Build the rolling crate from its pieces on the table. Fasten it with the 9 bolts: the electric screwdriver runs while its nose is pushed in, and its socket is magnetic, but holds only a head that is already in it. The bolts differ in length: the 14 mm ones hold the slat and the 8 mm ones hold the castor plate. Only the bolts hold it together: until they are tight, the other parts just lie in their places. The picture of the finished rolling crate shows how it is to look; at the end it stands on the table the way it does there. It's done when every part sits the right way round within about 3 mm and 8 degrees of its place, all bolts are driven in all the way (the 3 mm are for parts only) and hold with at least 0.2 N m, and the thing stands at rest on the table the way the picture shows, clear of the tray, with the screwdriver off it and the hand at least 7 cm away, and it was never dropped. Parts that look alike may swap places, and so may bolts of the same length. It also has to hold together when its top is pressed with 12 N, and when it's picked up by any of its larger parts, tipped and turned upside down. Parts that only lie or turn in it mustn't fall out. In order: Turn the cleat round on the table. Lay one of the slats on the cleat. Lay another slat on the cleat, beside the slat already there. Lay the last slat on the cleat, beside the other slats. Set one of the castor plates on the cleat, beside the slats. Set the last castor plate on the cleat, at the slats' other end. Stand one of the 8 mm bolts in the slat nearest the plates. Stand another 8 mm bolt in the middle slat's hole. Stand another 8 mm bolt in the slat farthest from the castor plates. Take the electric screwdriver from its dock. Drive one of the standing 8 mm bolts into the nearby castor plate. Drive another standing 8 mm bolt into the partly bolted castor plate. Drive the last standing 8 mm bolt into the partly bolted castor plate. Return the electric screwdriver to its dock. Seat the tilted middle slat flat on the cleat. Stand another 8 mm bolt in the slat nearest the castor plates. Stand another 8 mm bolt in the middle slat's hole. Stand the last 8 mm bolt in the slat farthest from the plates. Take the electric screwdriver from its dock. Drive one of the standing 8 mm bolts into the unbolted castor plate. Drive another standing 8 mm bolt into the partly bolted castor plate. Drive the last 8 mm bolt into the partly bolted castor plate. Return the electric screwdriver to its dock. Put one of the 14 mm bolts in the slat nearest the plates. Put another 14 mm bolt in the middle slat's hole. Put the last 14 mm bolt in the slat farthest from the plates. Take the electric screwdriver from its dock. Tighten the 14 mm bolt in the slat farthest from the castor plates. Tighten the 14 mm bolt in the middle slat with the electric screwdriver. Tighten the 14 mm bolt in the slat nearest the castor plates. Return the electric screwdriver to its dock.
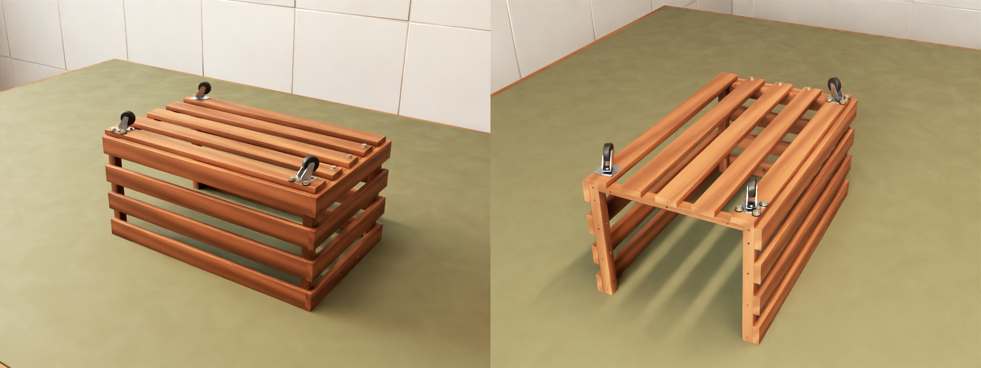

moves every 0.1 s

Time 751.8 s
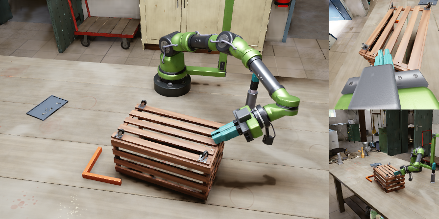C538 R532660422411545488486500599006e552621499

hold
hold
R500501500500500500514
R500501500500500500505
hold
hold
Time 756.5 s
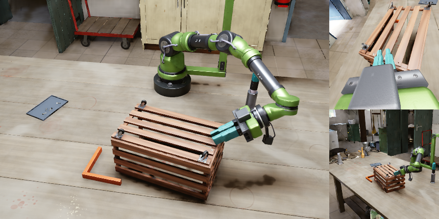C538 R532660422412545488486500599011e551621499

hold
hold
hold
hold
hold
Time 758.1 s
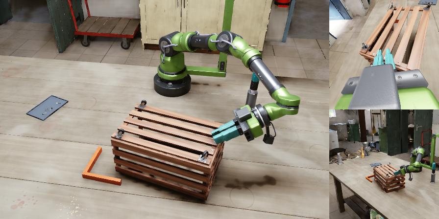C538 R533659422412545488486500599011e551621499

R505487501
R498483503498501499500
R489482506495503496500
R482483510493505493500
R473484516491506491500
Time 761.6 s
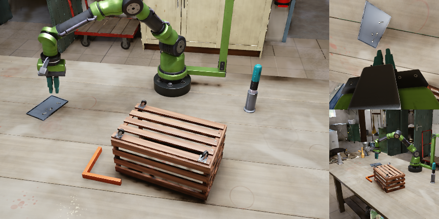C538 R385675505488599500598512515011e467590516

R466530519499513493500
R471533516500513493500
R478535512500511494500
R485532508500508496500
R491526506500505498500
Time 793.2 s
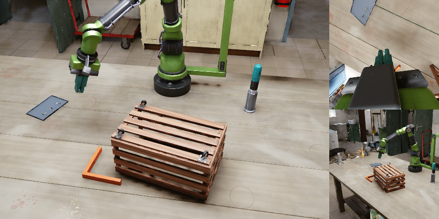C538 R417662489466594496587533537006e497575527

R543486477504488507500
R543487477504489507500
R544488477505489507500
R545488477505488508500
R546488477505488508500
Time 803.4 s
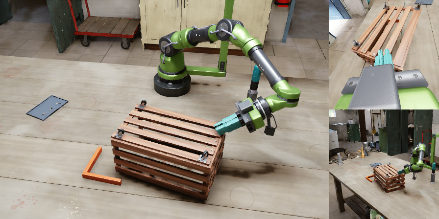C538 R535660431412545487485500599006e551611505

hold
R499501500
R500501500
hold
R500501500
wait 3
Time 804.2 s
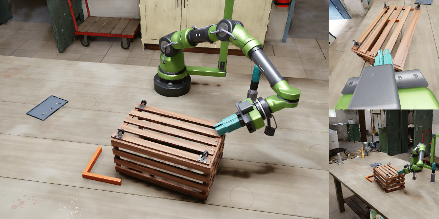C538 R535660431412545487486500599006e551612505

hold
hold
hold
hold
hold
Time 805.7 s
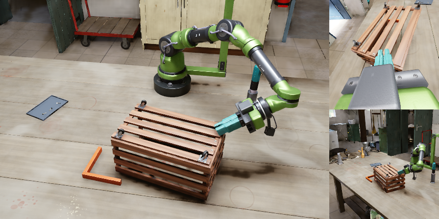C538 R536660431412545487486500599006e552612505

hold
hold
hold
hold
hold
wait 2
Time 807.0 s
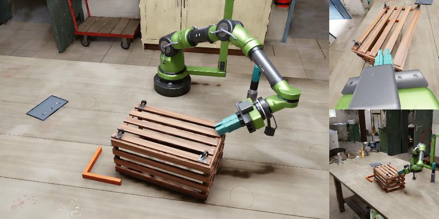C538 R536660431412545487486500599006e552612505

hold
hold
hold
hold
hold
hold
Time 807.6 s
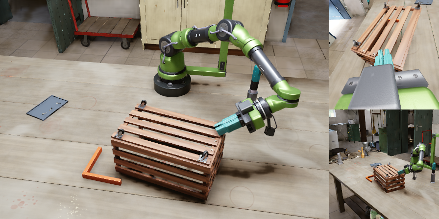C538 R536660431412545487486500599006e552612505

hold
hold
hold
hold
hold
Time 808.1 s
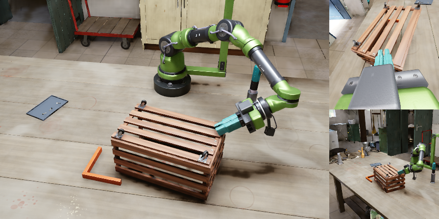C538 R536660431412545487486500599006e552612505

hold
hold
hold
hold
hold
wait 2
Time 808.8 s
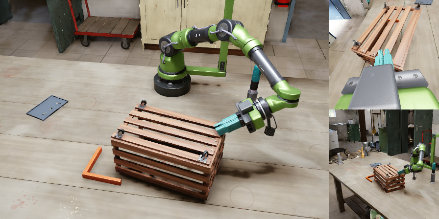C538 R536660431412545487486500599006e552612504

hold
hold
R500500500500500500505
hold
hold
hold
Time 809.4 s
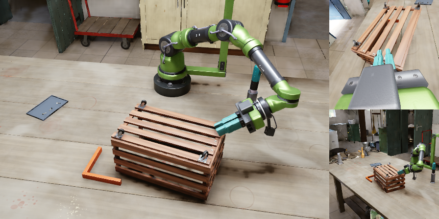C538 R535660431412545487486500599011e552612505

hold
hold
hold
hold
hold
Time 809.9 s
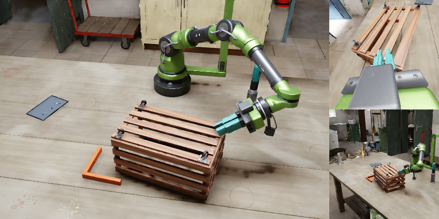C538 R535660431412545487486500599011e552612505

hold
hold
hold
hold
hold
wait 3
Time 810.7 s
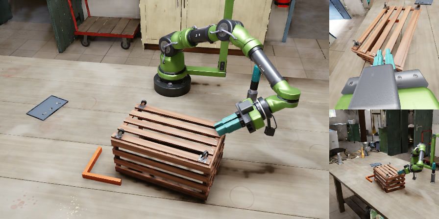C538 R536660431412545487486500599011e552612505

hold
hold
hold
hold
hold
hold
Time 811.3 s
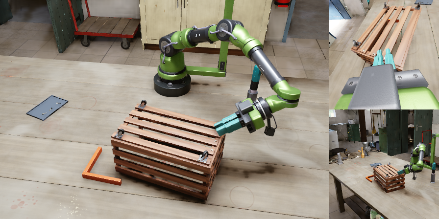C538 R535660431412545487486500599011e552612505

hold
hold
hold
hold
hold
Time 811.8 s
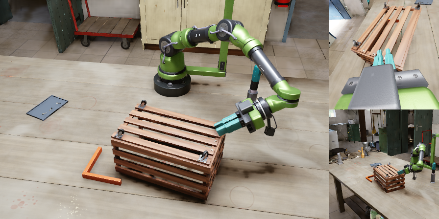C538 R536660431412545487486500599011e552612505

hold
hold
hold
hold
hold
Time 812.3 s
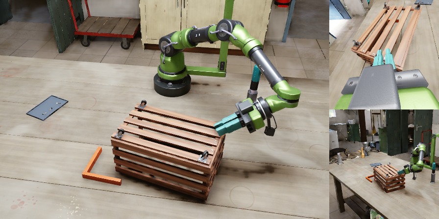C538 R535660431412545487486500599011e552612505

hold
hold
hold
hold
hold
hold
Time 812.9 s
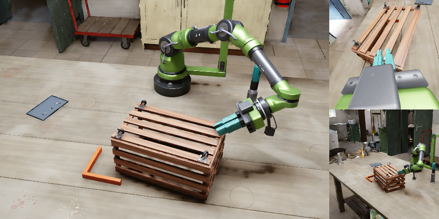C538 R536660431412545487486500599011e552612505

hold
hold
hold
hold
hold
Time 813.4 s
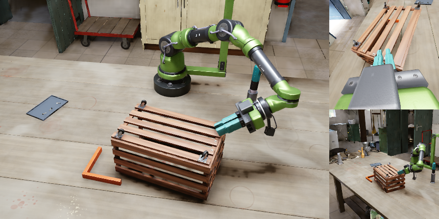C538 R536660431412545487486500599011e552612505

hold
hold
hold
hold
hold
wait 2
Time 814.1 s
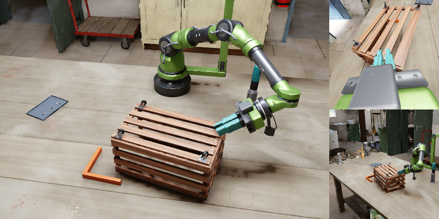C538 R535660431412545487486500599011e552612505

hold
hold
hold
hold
hold
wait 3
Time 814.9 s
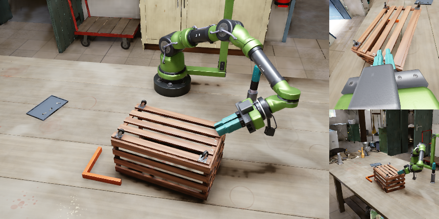C538 R536660431412545487486500599011e552612505

hold
hold
hold
hold
hold
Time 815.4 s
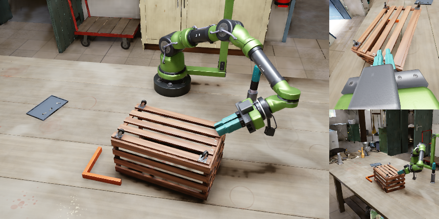C538 R536660431412545487486500599011e552612505

hold
hold
hold
hold
hold
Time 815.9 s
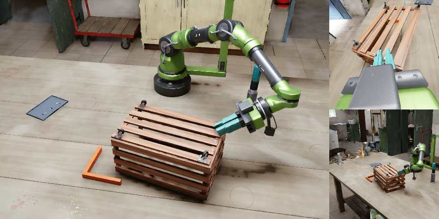C538 R536660431412545487486500599011e552612505

hold
hold
hold
hold
hold
hold
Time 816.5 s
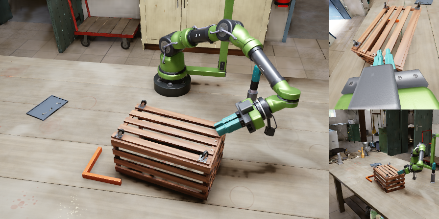C538 R536660431412545487486500599011e552612505

hold
hold
hold
hold
hold
hold
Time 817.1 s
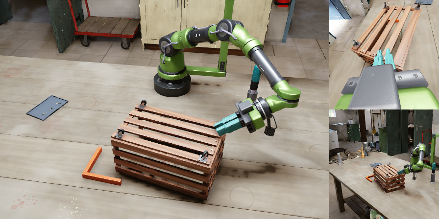C538 R535660431412545487486500599011e552612505

hold
hold
hold
hold
hold
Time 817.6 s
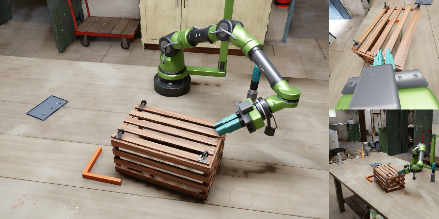C538 R536660431412545487486500599011e552612505

hold
hold
hold
hold
hold
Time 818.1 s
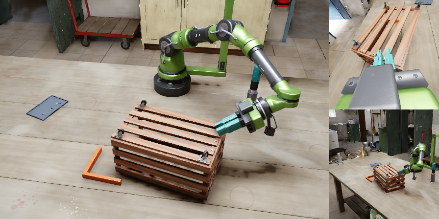C538 R536660431412545487486500599011e552612505

hold
hold
hold
hold
hold
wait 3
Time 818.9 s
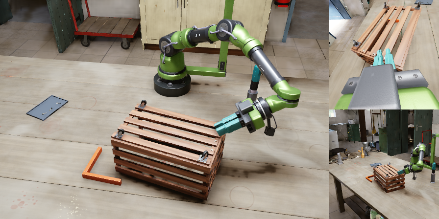C538 R536660431412545487486500599011e552612505

hold
hold
hold
hold
hold
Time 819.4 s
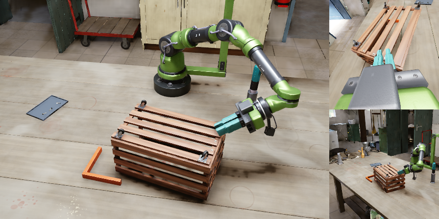C538 R535660431412545487486500599011e552612505

hold
hold
hold
hold
hold
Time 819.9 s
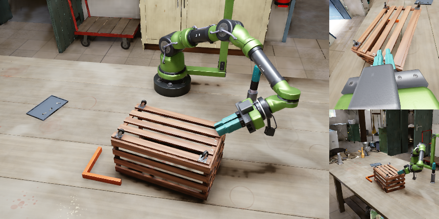C538 R536660431412545487486500599011e552612505

hold
hold
hold
hold
hold
hold
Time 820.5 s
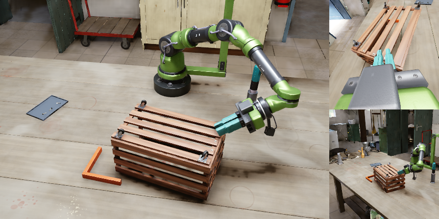C538 R535660431412545487486500599011e552612505

hold
hold
hold
hold
hold
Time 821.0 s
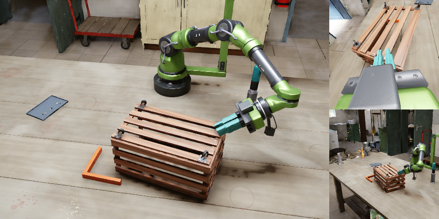C538 R536660431412545487486500599011e552612505

hold
hold
hold
hold
hold
hold
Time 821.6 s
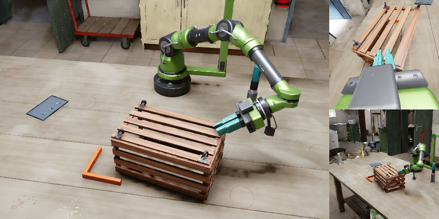C538 R536660431412545487486500599011e552612505

hold
hold
hold
R501500500
R504496501
R508490502
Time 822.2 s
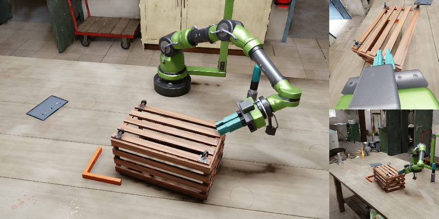C538 R537659432412545487486500599011e552612505

R508486503503498499500
R505485505507496497540
R504483509512493494540e487477507
R506483513516490491540
R508481518518487489540e479467513
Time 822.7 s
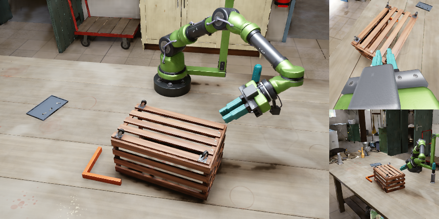C538 R540650437419557486472482594025e548603508

R510480522519484489536
R511480525519482489500
R512481527519481488500
R512481527517481488500
R513483528516480489500
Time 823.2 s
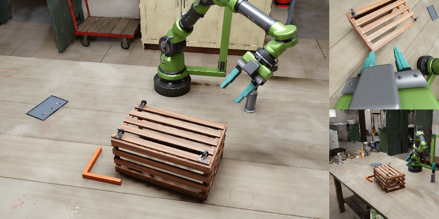C538 R546639451439578484435463567054e535585520

R514484528515479489500
R514483528514478489500
R514484529512477489500
R515487530511476489500
R516489531510476489500
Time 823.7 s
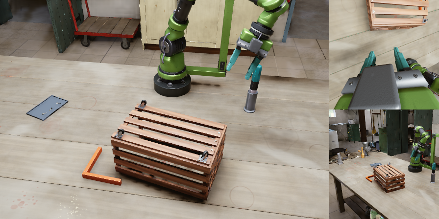C538 R554631468464592483408468521054e523575533

R517490532509476489500
R516491531507475489500
R515493531505474489500
R515495530504474489500
R514496530503474489500
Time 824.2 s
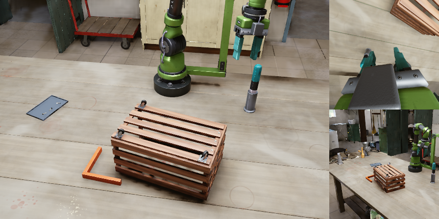C538 R563627485492598483405487470054e511570546

R514498530501474489500
R515500529499474489500
R515504528498474489500
R515507527497474490500
R514513526495474490500
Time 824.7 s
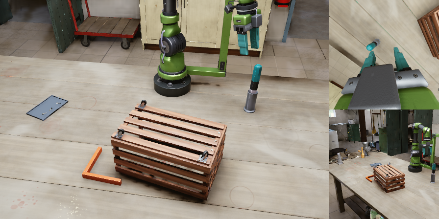C538 R571629501521596483432502427054e500570559

R514519524493475489500
R512527522492475489500e484504518
R509535520491476489500
R506540514492482492500e495502507
R505542508495489495500e506499500
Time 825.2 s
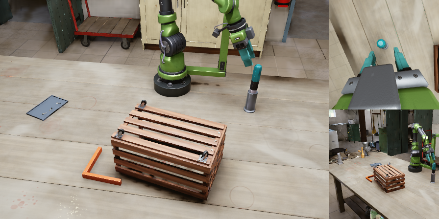C538 R576648512544588484468499405054e492571567

R506537502497495497500
R509528499499498499500
R509519499
R506512499
R503506499
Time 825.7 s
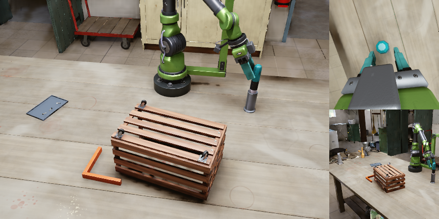C538 R580660512546587484471498404054e499570560

hold
hold
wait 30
R502504499
R504508498500501500500
R506512498501501500500
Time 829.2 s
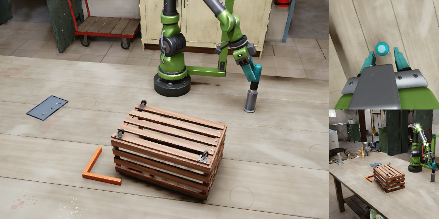C538 R581662511546587484471498404054e501570558

R508513497501501499500
R508513497
R506511498
R504507499
R502504499
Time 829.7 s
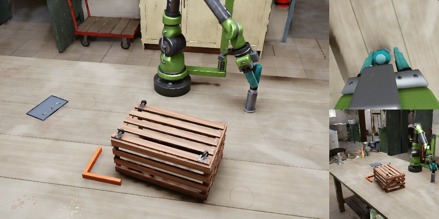C538 R584668510547587485470500405054e507570553

R501502500
R500501500
hold
R500500500500500500460
R500500500500500500460
R500500500500500500460
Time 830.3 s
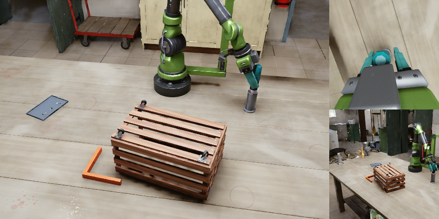C538 R585669510547587485470500405054e507570552

hold
R500500500500500500460
R500500500500500500466
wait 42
R500498500
R500493500
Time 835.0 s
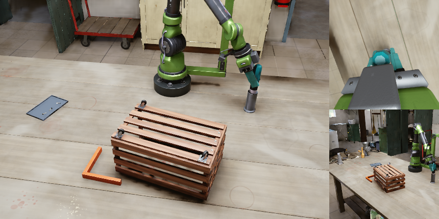C538 R585669510547587485470500405034e507570552

R501485501
R501478500
R500474499499500499500
R500470499
R501467500500500499500
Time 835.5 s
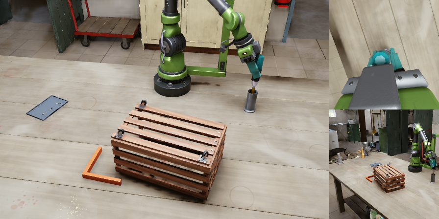C538 R585657510547587484470499405034e502570558

R501467500
R500469499
R498473496500502500500
R495476491500505501500
R489476483501508501500
